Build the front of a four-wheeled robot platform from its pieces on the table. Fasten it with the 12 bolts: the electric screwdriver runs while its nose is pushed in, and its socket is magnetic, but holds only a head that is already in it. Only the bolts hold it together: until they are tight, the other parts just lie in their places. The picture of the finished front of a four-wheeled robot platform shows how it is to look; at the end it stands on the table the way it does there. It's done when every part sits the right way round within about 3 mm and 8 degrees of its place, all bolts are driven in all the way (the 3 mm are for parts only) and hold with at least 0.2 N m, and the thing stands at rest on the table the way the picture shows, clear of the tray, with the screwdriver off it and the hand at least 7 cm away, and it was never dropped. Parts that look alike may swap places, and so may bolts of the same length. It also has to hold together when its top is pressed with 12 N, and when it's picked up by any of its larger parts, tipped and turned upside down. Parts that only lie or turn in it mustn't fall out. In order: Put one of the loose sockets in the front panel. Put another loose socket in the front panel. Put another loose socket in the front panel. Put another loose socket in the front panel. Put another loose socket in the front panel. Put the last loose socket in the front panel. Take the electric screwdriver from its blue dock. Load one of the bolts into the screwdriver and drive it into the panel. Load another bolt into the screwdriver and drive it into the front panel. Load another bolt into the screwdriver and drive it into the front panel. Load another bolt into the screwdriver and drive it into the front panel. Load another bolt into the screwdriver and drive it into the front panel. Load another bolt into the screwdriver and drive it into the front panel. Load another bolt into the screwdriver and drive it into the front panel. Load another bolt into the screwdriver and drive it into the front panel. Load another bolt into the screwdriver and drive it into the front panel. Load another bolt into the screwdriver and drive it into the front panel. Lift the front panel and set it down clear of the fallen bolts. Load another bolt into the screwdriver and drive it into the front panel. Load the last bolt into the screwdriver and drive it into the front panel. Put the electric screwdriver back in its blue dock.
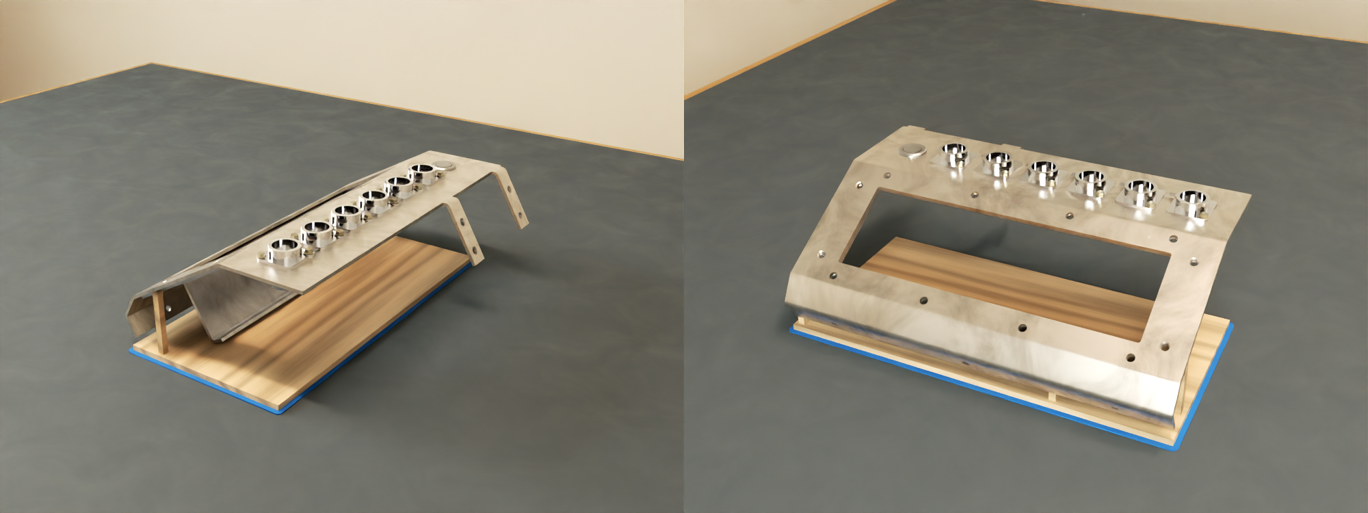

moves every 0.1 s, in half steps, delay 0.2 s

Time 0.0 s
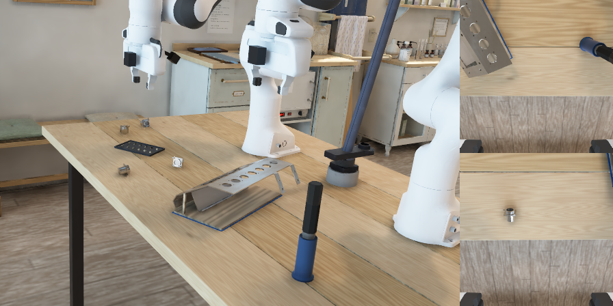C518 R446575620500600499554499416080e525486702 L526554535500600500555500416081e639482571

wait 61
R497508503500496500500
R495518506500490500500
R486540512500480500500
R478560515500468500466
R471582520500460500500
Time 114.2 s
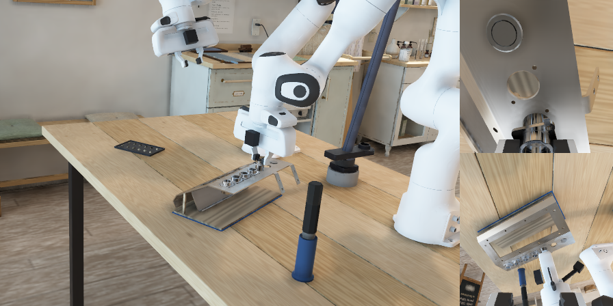C518 R478562648535590473586481548034e571490700 L531615592500600501566501425024e614486569

hold
L500502500
L500506500
L500510500
L500510500
L500510500
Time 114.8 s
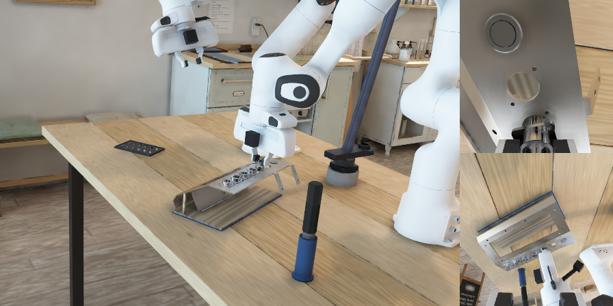C518 R478562648535590473586481548034e571490700 L531616592499600501566501425024e613486568

L499510499
L499508499
L500506500e492504488
L500504500
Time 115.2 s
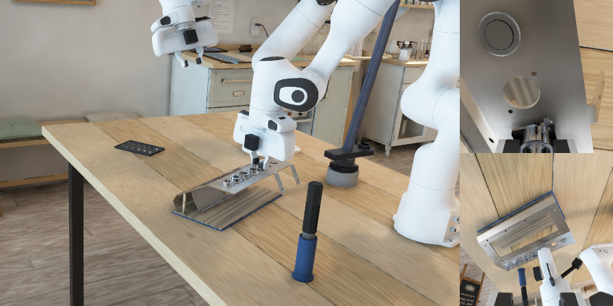C518 R478562648535590473586481548034e571490700 L531618592499600501566501425024e612487567

L500506500
L500506500
L500500500
hold
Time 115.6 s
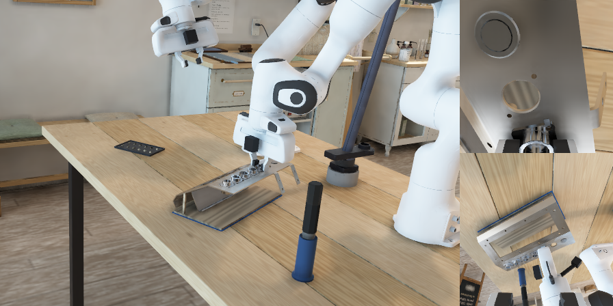C518 R478562648535590473586481548034e571490700 L531619592499600501566501425024e610488565

hold
hold
hold
hold
L500500500500500500515
L501500499500500500508
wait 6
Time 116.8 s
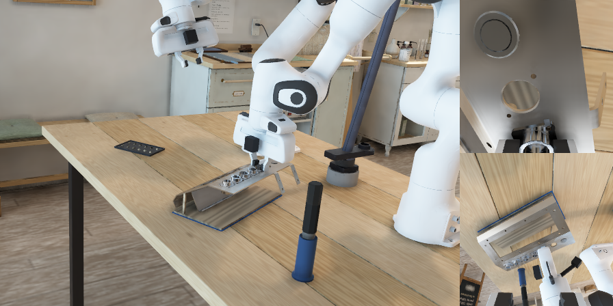C518 R478562648535590473586481548034e571490700 L531619592499600501566501425027e610488565

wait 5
L500494500
L500486500
L500476500
L500468500
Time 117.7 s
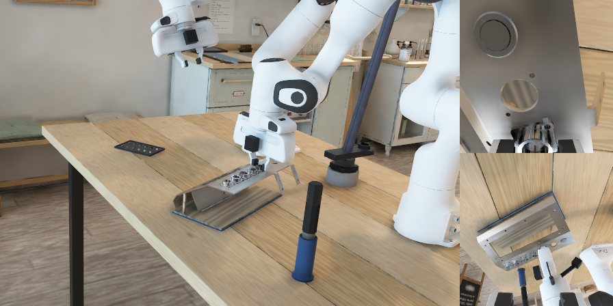C518 R478562648535590473586481548034e571490700 L531618592499600501566501425032e612487566

L499466501
L499472501
L500484500
L500492500
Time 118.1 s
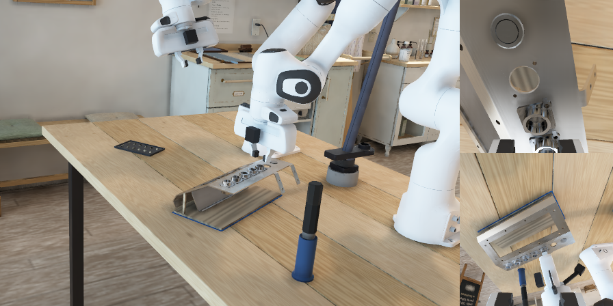C518 R478562648535590473586481548034e571490700 L531612592499600501566501425032e617485570

L500498500
hold
hold
hold
hold
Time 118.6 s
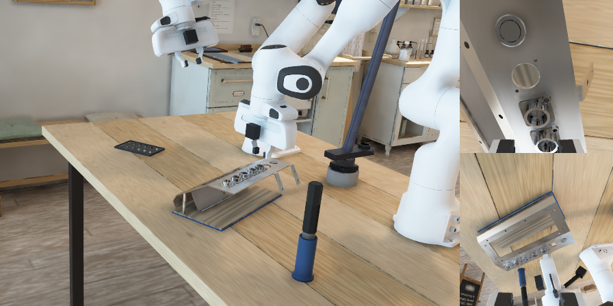C518 R478562648535590473586481548034e571490700 L531611592499600501566501425032e619485572

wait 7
L500500497500500500514
L505494486500496500500
L513486471500492500500
L525474447500488500500
L534464425499482499500
L542458411499478499500
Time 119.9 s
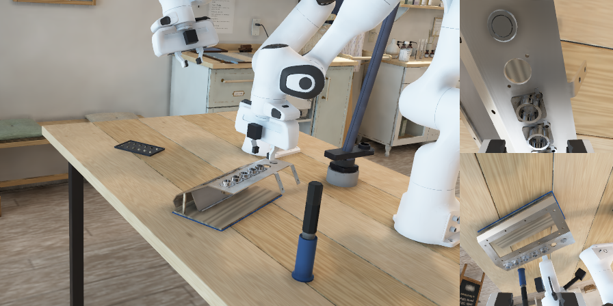C518 R478562648535590473586481548034e571490700 L533609587499600501569501427046e625484576

L546460406501478499500
L550464407501476499500
L553468407499476499500
L556470407497474497500
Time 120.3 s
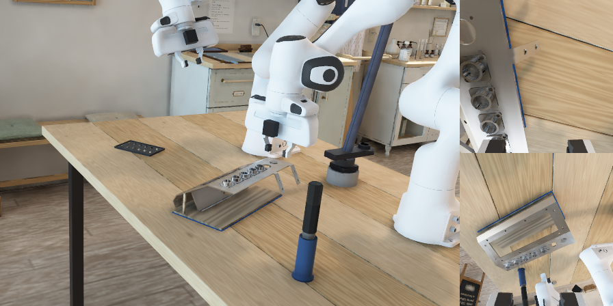C518 R478562648535590473586481548034e571490700 L540601571499600501578502437046e637483583

L557472406500474497500
L560476406500474497500
L563478405499474499500
L564480407497474497500
